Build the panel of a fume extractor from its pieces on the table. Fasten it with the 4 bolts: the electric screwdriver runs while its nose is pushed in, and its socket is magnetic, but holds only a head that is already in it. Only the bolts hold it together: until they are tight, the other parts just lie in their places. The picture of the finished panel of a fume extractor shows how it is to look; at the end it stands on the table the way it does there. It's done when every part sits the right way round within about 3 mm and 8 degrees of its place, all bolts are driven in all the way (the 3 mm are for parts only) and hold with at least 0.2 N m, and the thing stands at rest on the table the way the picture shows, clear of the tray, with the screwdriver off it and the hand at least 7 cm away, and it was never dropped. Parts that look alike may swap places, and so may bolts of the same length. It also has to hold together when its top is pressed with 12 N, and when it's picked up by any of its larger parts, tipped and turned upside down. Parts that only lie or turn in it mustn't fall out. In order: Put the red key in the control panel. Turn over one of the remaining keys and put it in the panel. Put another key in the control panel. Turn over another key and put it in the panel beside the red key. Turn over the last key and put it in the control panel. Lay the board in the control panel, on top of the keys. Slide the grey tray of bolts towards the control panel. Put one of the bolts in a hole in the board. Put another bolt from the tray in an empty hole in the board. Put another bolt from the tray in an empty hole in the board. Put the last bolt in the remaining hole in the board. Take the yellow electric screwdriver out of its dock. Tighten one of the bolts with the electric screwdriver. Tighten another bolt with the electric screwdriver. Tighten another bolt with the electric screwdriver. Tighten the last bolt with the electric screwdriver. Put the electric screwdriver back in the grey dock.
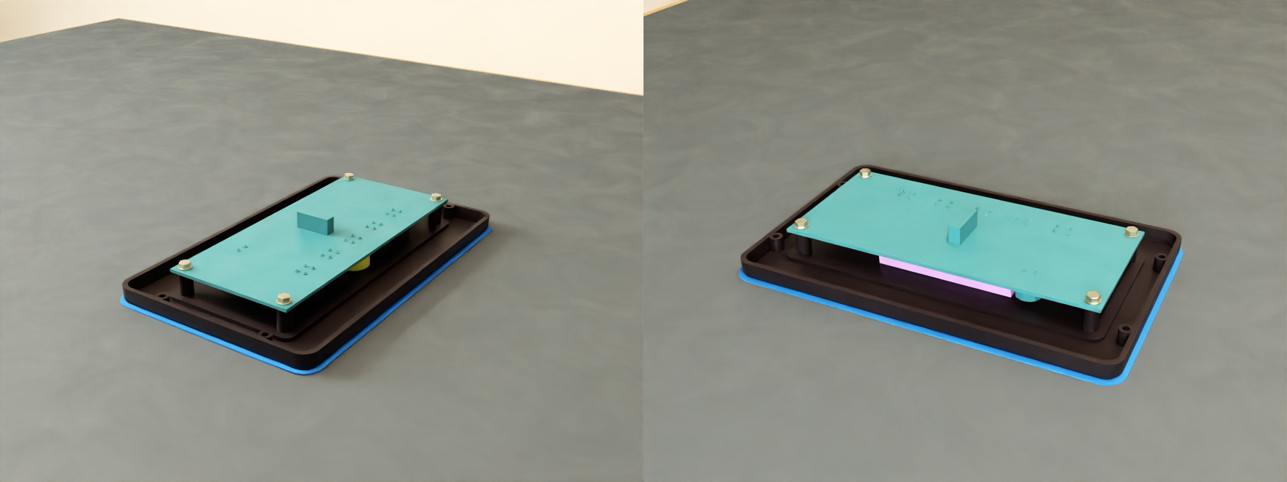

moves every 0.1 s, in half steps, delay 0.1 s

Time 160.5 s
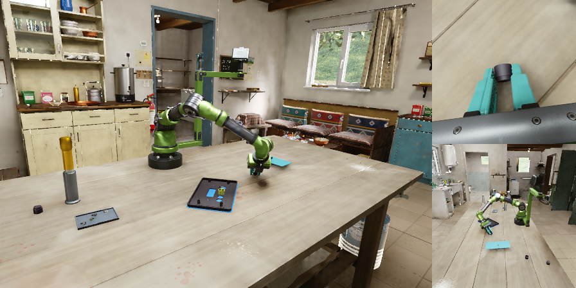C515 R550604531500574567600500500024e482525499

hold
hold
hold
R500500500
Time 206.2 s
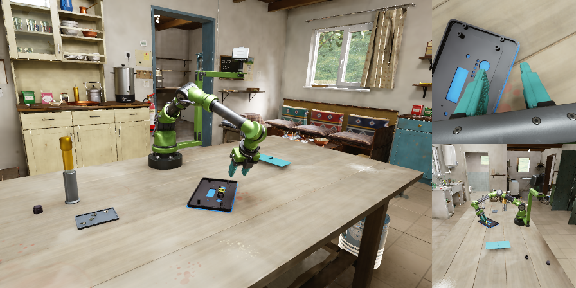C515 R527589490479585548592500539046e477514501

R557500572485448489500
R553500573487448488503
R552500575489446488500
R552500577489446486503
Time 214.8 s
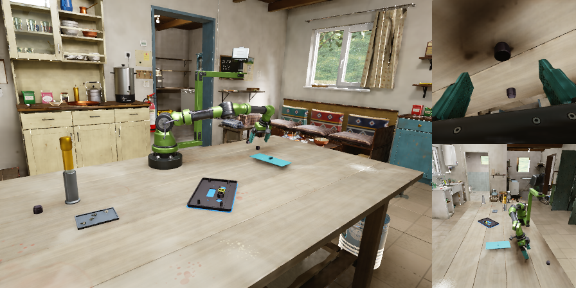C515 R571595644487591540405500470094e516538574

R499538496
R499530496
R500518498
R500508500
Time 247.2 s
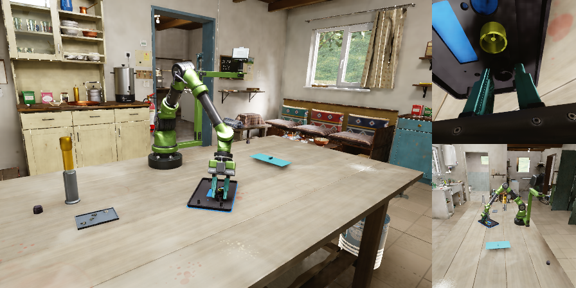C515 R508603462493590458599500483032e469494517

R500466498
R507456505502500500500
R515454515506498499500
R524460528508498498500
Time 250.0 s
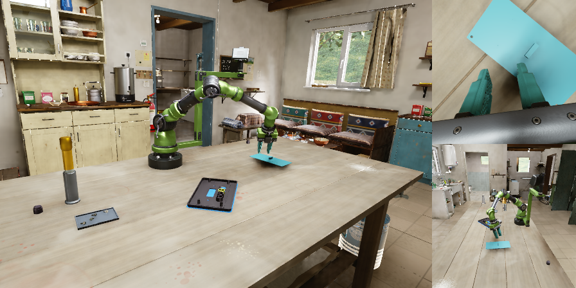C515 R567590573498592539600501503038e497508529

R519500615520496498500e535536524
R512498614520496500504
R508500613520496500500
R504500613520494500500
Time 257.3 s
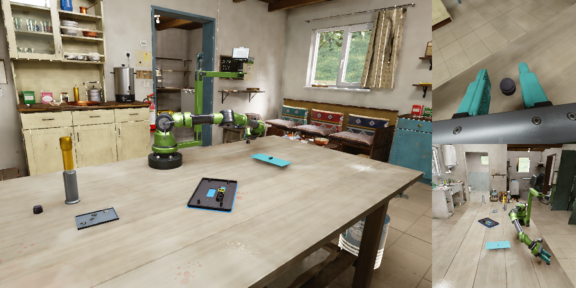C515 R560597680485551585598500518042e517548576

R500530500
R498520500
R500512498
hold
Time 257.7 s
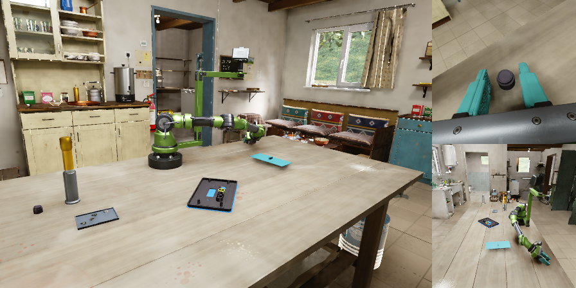C515 R560603680485550585598500518042e517553576

hold
R500500500500500500460
R500500500500500500460
R500500500500500500460
R500500500500500500462
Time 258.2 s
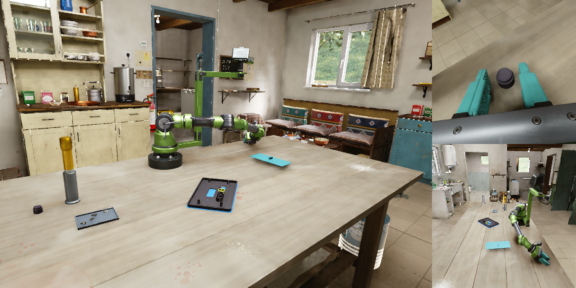C515 R560603679485550585598500518038e517553576

hold
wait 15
R500498500
R500492500
R500482498
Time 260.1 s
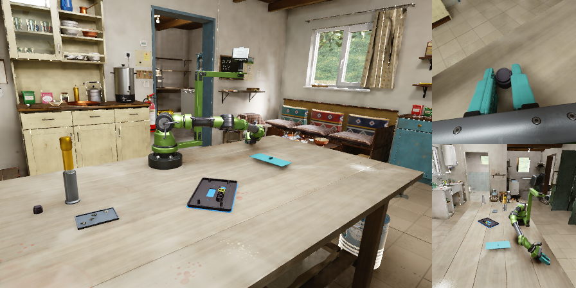C515 R560603679485550585598500518024e517553576

R500466498
R500458490496500499500
R498456472489500498500
R498464447481502498500
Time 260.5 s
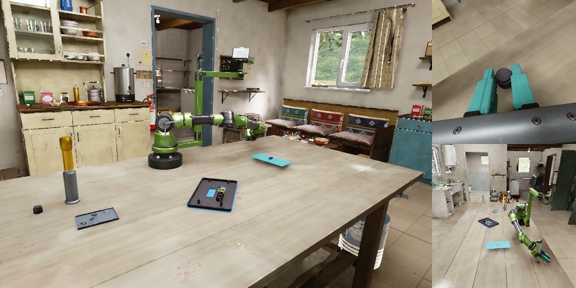C515 R560597678485552584598500517024e518548574

R492478420473504495500
R486492399464504495500
R486500387460502496500
R487502384458502496500
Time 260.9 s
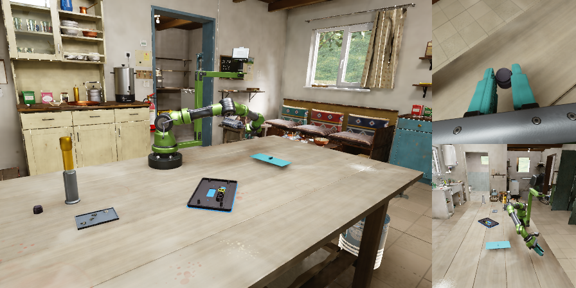C515 R558592663489567574599500515024e516530564

R490502386458504494500e466424474
R490502390458504494500
R493502391458504496500
R493502391458504496500
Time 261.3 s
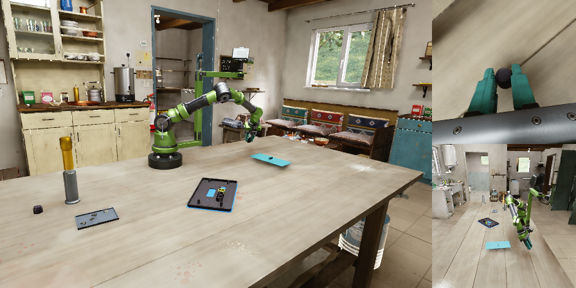C515 R556592638494586551599499512024e509513557

R490504388458504496500
R489506384459504498500
R491504383457504498500
R491502385457504498500
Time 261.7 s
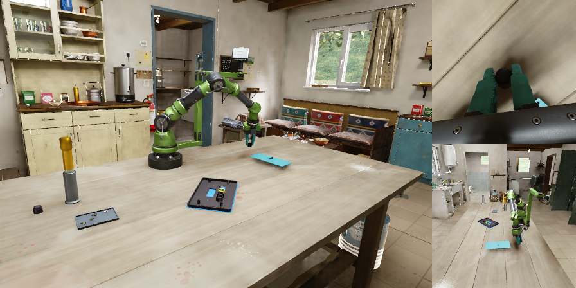C515 R554593614498597524600500508024e500502557

R492502389458504496500e477476507
R490504390459502498500
R490504390457504498500
R490502390457504498500
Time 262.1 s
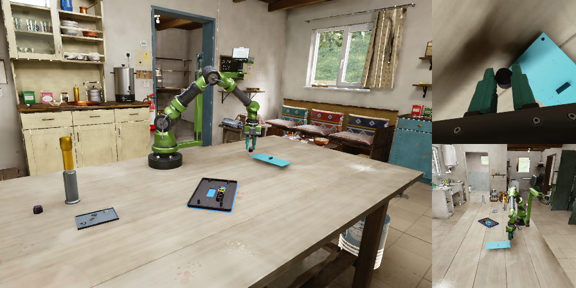C515 R552593590501600493600500505024e495496558

R490500390459504498500
R489502394461504500500
R491510406465504501500
R495522424471502500500
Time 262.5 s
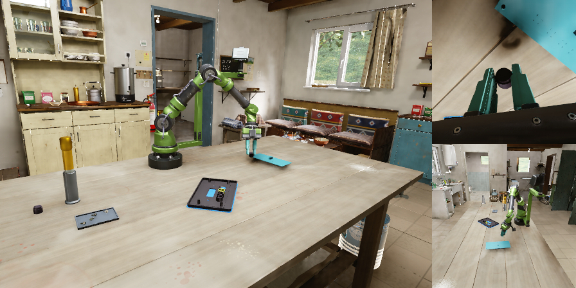C515 R550594566501593464600500502024e492494560

R496536450480502500500
R496542472490500500500
R497536486496500499500
R499528496
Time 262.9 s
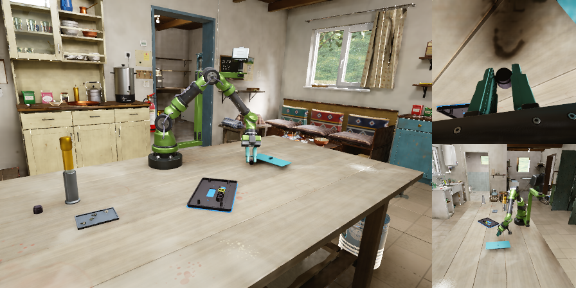C515 R549600554500587450600500500024e496497562

R500516500
R502508500
hold
hold
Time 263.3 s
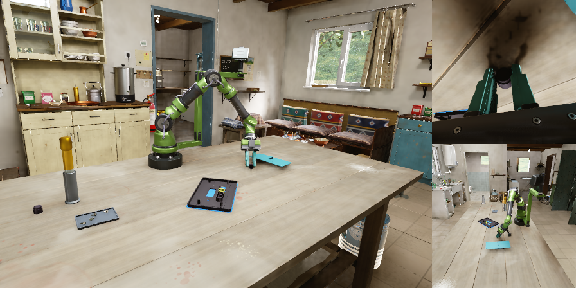C515 R549604553501587450600499500024e498499562

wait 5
R500500500500500500515
R500500500500500500513
hold
hold
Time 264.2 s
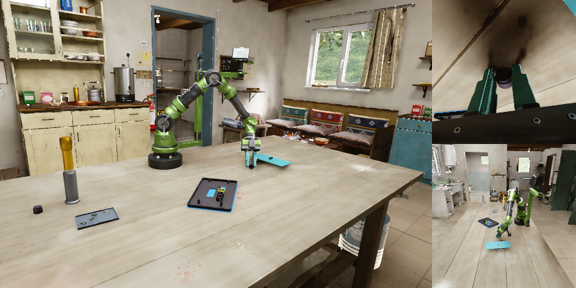C515 R549604553501587450600499500032e498499562

R500500500504500501500
R500498502510500500500
R500494502522500500500
R499494504537500501500
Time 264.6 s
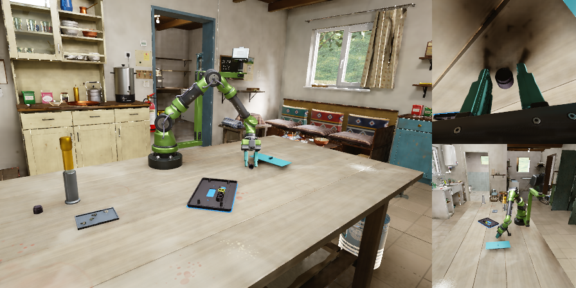C515 R549604553500588453600500500037e497498561

R498494502549500500500e476484419
R498496500555500501500
R500498498557500501500
R502498498557500501500
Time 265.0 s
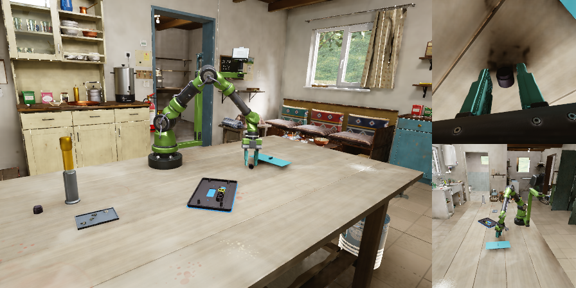C515 R548603554500599484600500500037e492495546

R502498498557500501500
R500498498557500501500
R500498498557500499500
R501498496557500499500e480566398
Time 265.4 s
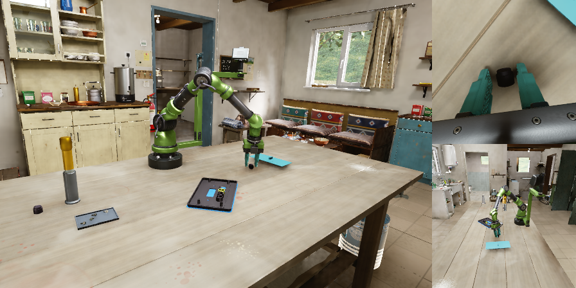C515 R548603554499597526600501500037e488500525

R501498496557500501500
R499498496557500501500
R499498496557500499500
R499498494555500499500
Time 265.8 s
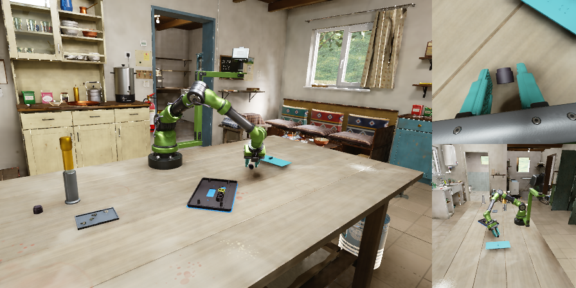C515 R549602553499577563600500500037e484516506

R499498496545500501500
R502498498531500500500
R502498500516500499500
hold
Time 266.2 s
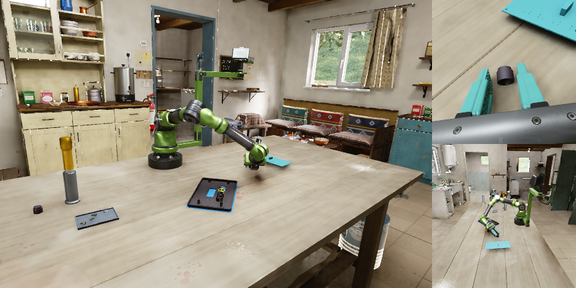C515 R549601552500552585600500500037e482532496

hold
hold
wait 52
R500502500
R500506500
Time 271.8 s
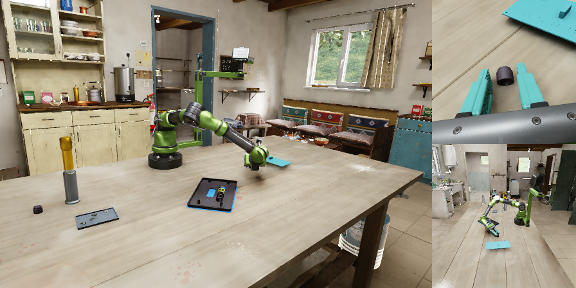C515 R549601552500551586600500500037e482533496

R500508502
R498508502
R498508500
hold
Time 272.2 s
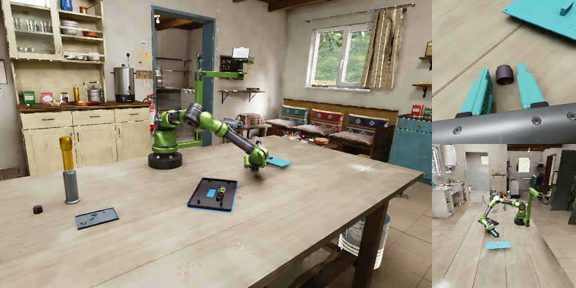C515 R549603552500551586600500500037e482534496

hold
R500498500500500502463
hold
R500500502500500500500
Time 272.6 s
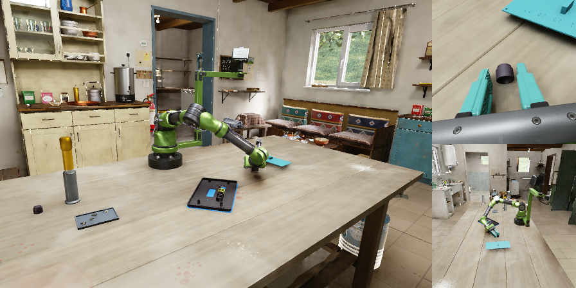C515 R548603552499550586600501500037e483534496

hold
R500500500
hold
hold
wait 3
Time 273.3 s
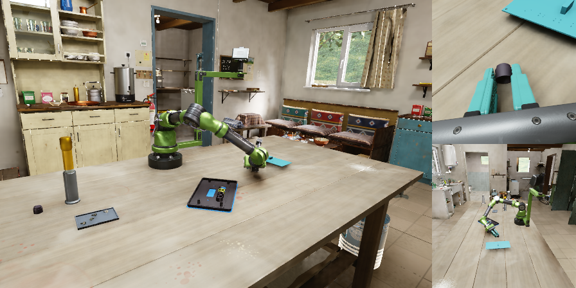C515 R548603552500550586600500500023e483534496

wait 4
R500498500
R500494500
R500486500496500501500
R500474498492500500500
R496464491487500498500e485460505
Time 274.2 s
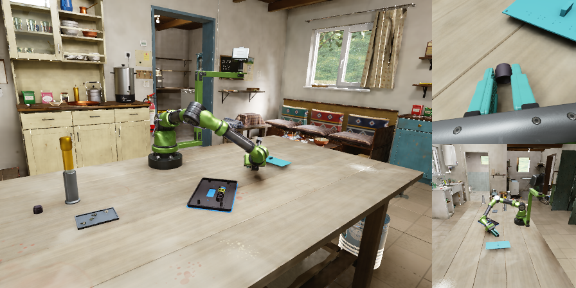C515 R548601552500552585600501500023e482532496

R489460478480502500500
R480464461470504502500
R471476445460504502500
R462488430453504501500
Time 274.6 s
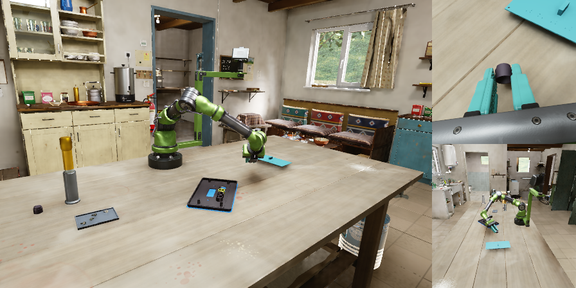C515 R545593546501567574600500498023e478520499

R455494415447504502500
R453496407444506503500e461420549
R453498407444506503500
R451500410444506505500
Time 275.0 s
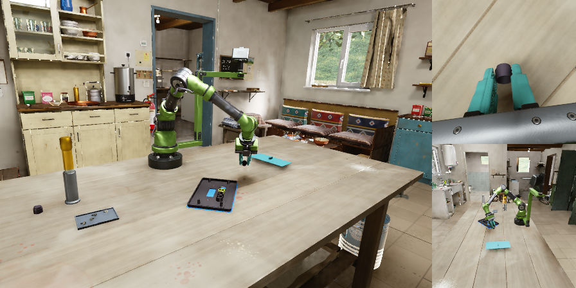C515 R536592528503590543600500494023e469502508

R452500412442506505500
R452498412442506505500
R451498408442506505500
R449498408442506507500e497472547
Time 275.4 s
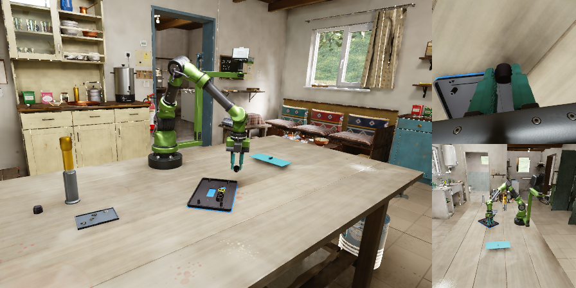C515 R525592508500600502599500489023e465489521

R451498410445506509500
R455500417449506508500
R462508432456506507500
R472516451466504505500
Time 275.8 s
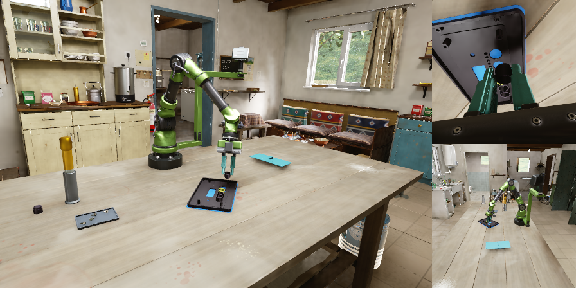C515 R515592490494593464599500485023e465485530

R482522471478502504500
R489522484488502502500
R495518495
R498514500498500500500
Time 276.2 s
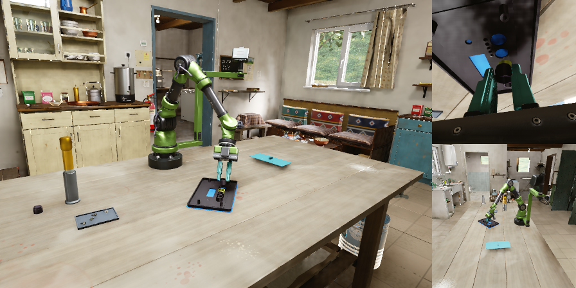C515 R511596484491587451598500483023e470486530

hold
hold
hold
hold
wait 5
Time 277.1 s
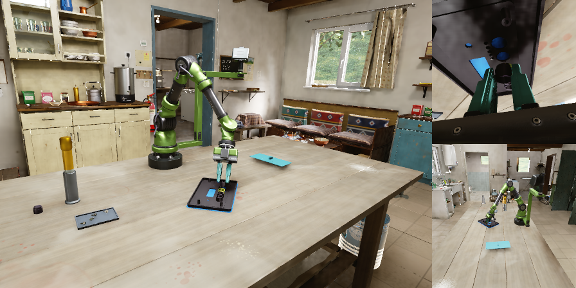C515 R511597484491587451599500483023e471487530

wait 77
R502504500
R502510500
R502516498
R500520498
R500516500
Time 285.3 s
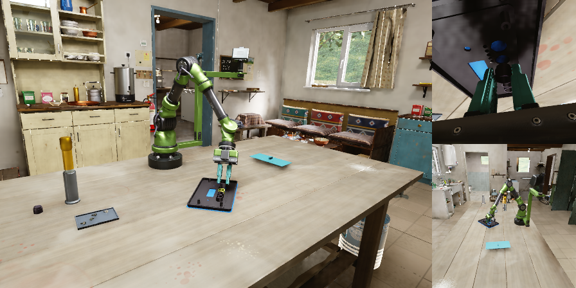C515 R512599484491587451599500483023e472488529

R498512500
R500510500
R500510500
R500506500
